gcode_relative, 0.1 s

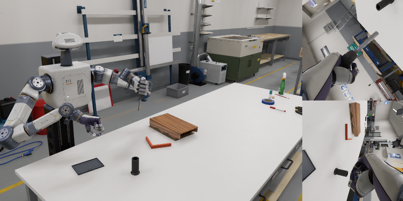R 522 -114 173, 73 -2 -68, 4 100 1, 0, tips 18 40 105, 19 54 107, 7 44 66, -10 42 58, -22 41 53. L 623 184 381, 85 49 -17, -48 87 11, 0, tips 35 -64 103, 20 -39 66, 5 -37 66, -9 -31 64, -22 -30 63. Base. Camera 1545 -863 815, -63 71 -33, 74 67 3

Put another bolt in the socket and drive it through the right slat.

T1 G91 G1 X2.1 Y2.1 Z2.9 A0.1 B-1.9 C3.7 S0.0
T2 G91 G1 X1.6 Y-15.4 Z0.7 A-0.1 B0.1 C-2.3 S0.0
